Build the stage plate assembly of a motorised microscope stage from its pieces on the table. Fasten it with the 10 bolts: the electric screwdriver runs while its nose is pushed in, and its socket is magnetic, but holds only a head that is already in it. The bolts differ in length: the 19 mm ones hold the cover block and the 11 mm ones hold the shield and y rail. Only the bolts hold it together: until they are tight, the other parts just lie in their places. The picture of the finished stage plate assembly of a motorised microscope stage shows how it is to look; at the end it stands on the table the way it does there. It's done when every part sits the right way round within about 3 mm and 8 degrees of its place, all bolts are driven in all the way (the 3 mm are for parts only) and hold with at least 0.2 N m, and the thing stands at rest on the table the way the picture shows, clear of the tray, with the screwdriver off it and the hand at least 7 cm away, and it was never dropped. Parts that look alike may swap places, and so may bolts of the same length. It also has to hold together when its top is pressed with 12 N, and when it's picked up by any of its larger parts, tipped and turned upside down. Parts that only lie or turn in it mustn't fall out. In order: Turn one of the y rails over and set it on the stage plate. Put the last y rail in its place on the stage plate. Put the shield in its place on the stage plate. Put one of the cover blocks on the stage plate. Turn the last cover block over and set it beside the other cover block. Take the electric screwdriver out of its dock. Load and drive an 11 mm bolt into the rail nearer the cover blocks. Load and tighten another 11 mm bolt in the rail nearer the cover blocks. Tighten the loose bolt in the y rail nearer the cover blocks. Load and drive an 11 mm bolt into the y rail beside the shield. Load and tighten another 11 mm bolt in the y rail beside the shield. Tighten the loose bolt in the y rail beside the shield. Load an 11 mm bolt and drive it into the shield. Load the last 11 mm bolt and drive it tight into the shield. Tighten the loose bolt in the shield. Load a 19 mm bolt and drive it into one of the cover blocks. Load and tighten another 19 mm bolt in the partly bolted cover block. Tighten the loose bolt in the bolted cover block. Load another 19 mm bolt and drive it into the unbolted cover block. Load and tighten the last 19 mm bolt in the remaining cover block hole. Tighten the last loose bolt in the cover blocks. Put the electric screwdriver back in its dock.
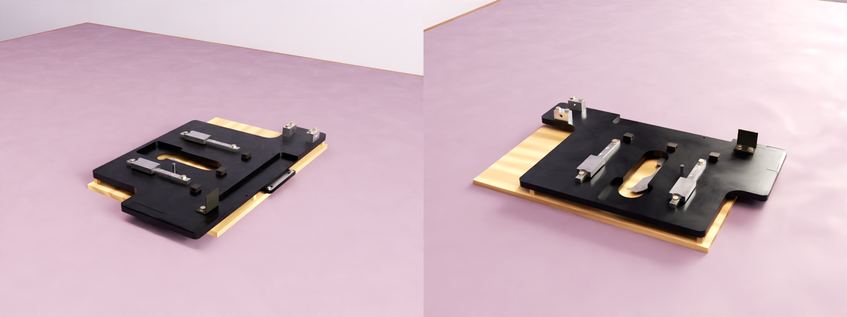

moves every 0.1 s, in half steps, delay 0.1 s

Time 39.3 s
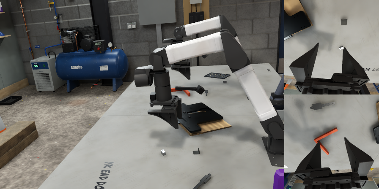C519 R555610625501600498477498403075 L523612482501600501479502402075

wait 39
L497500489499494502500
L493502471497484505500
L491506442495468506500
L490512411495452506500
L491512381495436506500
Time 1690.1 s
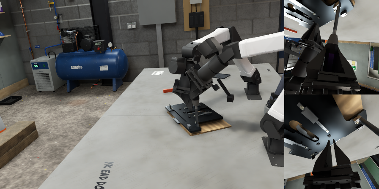C519 R542621535478596486478481404011 L543597514439561550441506420030

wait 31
L484464515
L481444514508502512500
L482420516512502513500
L486398523517504516500
L492386530522504518500
L492406536525504522500
L496448535525504520500
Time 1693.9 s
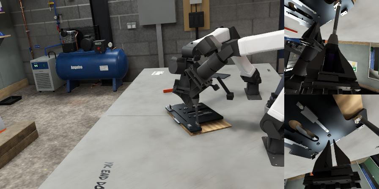C519 R542621535478596486478481404011 L542593514439561550441507420030

L500480527
L494492523
hold
hold
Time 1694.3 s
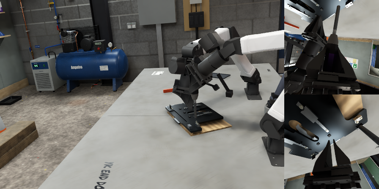C519 R542621535478596486478481404011 L543591516438557553439508421030

hold
hold
hold
hold
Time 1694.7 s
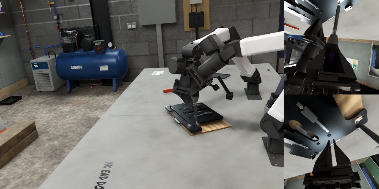C519 R542621535478596486478481404011 L543593516438558553440508421030

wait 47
L489466514512502513500
L489472505508500514500
L488474502507500515500
L487474500
L488474502507500515500
hold
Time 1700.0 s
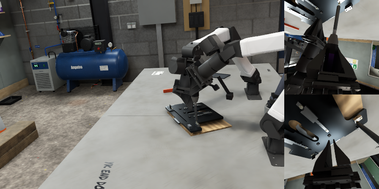C519 R542621535477596486478481404011 L543593516438558553440508421030

hold
L489472503507500515500
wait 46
L485472507
L483474512508500512500
L481476514507500510500
L480478516507500508500
L480480516
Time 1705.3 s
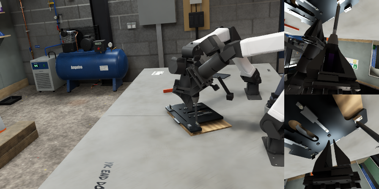C519 R542621535477596486478481404011 L543594516438558553439507421030

hold
L479474515
hold
hold
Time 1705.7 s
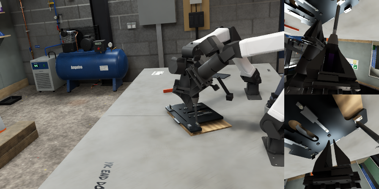C519 R542621535477596486478481404011 L543594516438559553439507421030

hold
hold
hold
hold
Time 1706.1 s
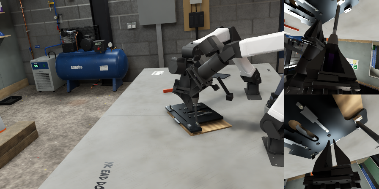C519 R542621535477596486478481404011 L543594516438559553440507421030

hold
hold
hold
hold
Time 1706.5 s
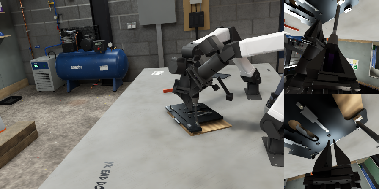C519 R542621535477596486478481404011 L543594516438559553440507421030

hold
hold
hold
hold
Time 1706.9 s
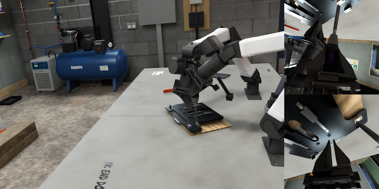C519 R542621535477596486478481404011 L543594516438559553440507421030

hold
hold
hold
hold
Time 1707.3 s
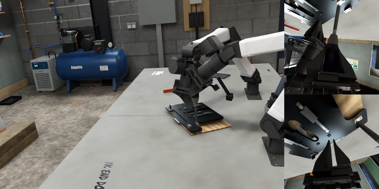C519 R542621535477596486478481404011 L543594516438559553440507421030

hold
hold
hold
hold
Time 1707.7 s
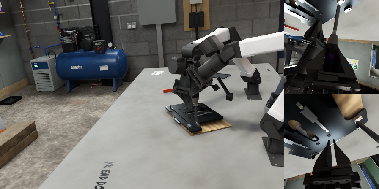C519 R542621535477596486478481404011 L543594516438559553440507421030

hold
hold
hold
hold
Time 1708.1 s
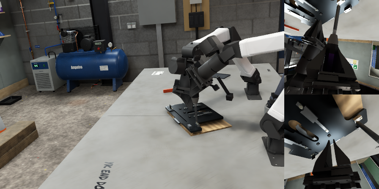C519 R542621535477596486478481404011 L543594516438559553440507421030

hold
hold
hold
hold
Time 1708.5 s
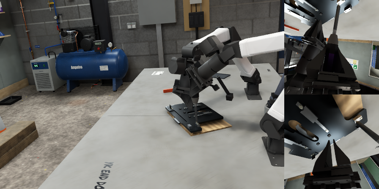C519 R542621535477596486478481404011 L543594516438559553440507421030

hold
hold
hold
hold
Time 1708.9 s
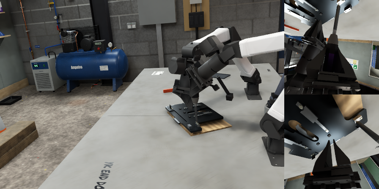C519 R542621535477596486478481404011 L543594516438559553440507421030

hold
hold
hold
hold
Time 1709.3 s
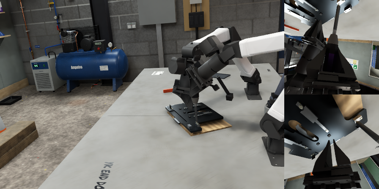C519 R542621535477596486478481404011 L543594516438559553440507421030

hold
hold
hold
hold
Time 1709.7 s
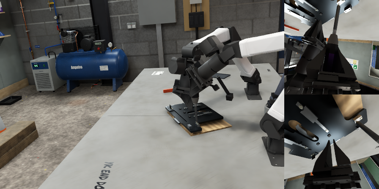C519 R542621535477596486478481404011 L543594516438559553440507421030

hold
hold
hold
hold
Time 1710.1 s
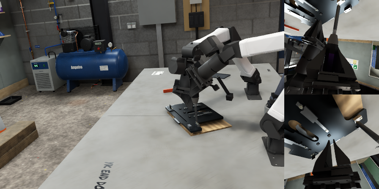C519 R542621535477596486478481404011 L543594516438559553440507421030

R494506502 L483478513507500508500
R502486520498500501500 L492494502503500503500
R509466545498498501500 L505516490496500495500
R509454577 L518546478488500487500
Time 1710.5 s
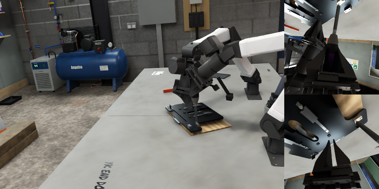C519 R542621536477596486477481404011 L543594516438559553440507421030

R501442608498502501500 L533576469480500477500
R481436631497506505500 L542596460474500470500
R469450645499512502505 L549608454471500465500
R461482649503514497500 L551606453
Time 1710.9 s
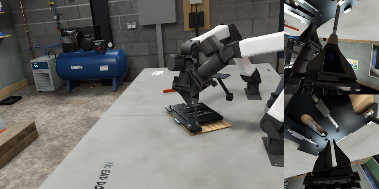C519 R541618547478597487475482405011 L543595515439559552439507421030

R460512650505516490500
R463524653507516488497
R470524655507518488500
R476526657506518486500 L551596453471498465500
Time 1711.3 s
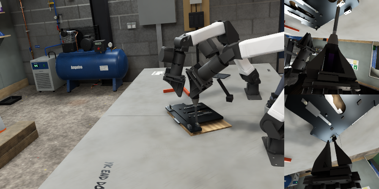C519 R533615569475597491465483408013 L543596515439559552439507421030

R483526658506518486500
R493522657504518486500
R501516654502518487500
R506512651501518489500 L553596453
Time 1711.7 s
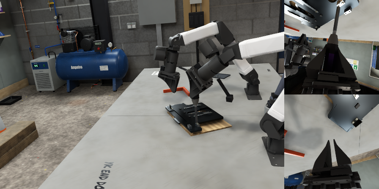C519 R529618592479598497453488413013 L543597515439559552439507421030

R511510649501518489500
R518510649498518488500
R527510651498518488500
R535512650497518489500
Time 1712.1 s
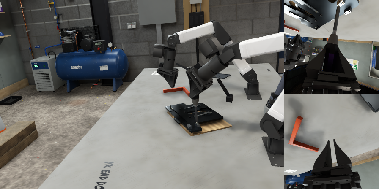C519 R530618614482598502442491419013 L543597515439559552439507421030

R543514648497520489500 L551598453
R551514641497518489500
R556516636497518489500
R565514631495518489500
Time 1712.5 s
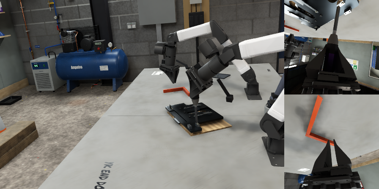C519 R535619637485599504432493427013 L543597515439559552439507421030

R575512630495518489500
R584512627493520490500 L551598453
R590512625493520490500
R595512622491520490500 L551600455
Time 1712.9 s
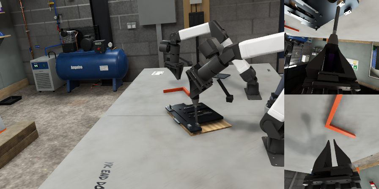C519 R544620657489599506423495436013 L543597515439559552439507421030

R600512616491518492500
R606514610491518492500
R615516603489518493500 L551598453
R621514597489520493500
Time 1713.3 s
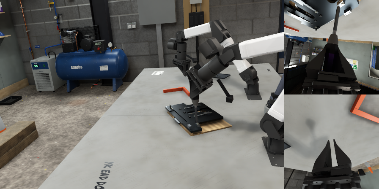C519 R558620675493600505415497447013 L543597516439559552439507421030

R626514592488520493500
R632512584488520493500
R634510577488520495500 L551598455
R635506566489518497500
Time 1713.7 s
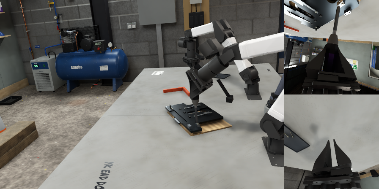C519 R576621690497600504409499459013 L543597515439559552440507421030

R636508555489518497500
R629518547487516498500 L551600455
R618532538487514500500
R594550526487510500500 L551600453
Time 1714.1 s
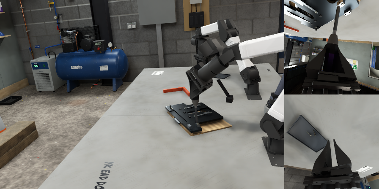C519 R596621700499600502404499471013 L543597515439559552440508421030

R568562517490506501500 L551600453
R537570506 L551600453
R516574499 L553600453
R502568499494496502500
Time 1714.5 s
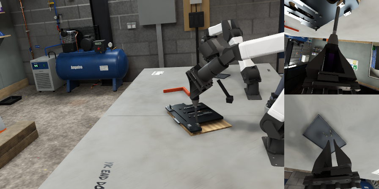C519 R609625704500600499403500478013 L543598515439559552440508421030

R496556501
hold
R494532502
hold
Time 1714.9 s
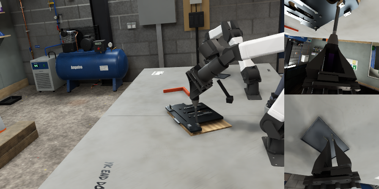C519 R610630703500600497403500477013 L543598515439559552440508420030

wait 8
L549592456472502469500
L533558471482502480500
L516518489491502492500
L501488502501502504500
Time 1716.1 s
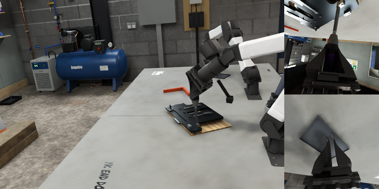C519 R610631704500600499403500477013 L543598515439559552440508420030

L489468512507502510500
L485464513508502512500
hold
hold
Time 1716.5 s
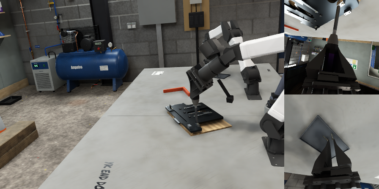C519 R610631704500600499403500477013 L543596516438558553440508420030

hold
hold
hold
hold
R496524495
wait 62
R492524494
R485528492495500504500
R481530491
R481534491
R483534491
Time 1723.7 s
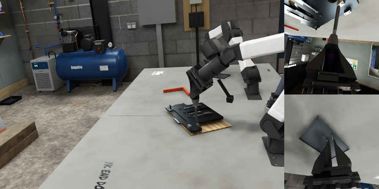C519 R609631704500600499403499477013 L543596516438558553440508420030

R485532492494502502500
R488532493
hold
hold
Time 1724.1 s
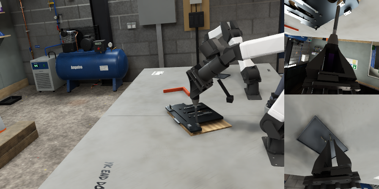C519 R608632704499600499403499477013 L543596516438558553440508421030

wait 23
R492518494496500501500
R498498501502494501500
R502478508507488502500
R502474508509486502500
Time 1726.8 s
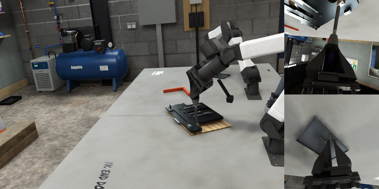C519 R608633704499600498403499477013 L543596516438558553440508421030

hold
hold
hold
hold
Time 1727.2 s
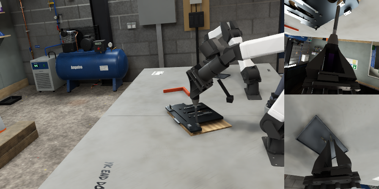C519 R609633704499600499404499473013 L543596516438558553440508421030

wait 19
R500482506507498502500
R502504501500498500500
R503526497496496499500
R501532496495496497500
hold
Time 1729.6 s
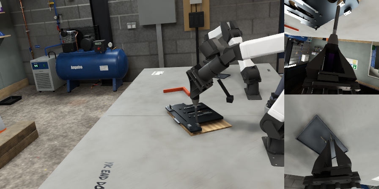C519 R609633704499600499404499473013 L543596516438558553440508421030

R501532496
R501532496493496498500
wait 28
R501528496
R501526496493500498500
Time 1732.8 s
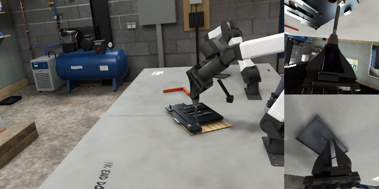C519 R609633704499600499404499472013 L543596516438558553440508421030

hold
R501530496
R500532494493500498497
hold
R503532495493500496497
hold
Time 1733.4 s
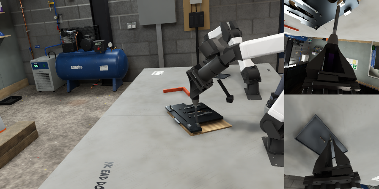C519 R608633704498600498404498472006 L543596516438558553440508421030

hold
hold
R505532496493500496497
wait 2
R505532496493500496506
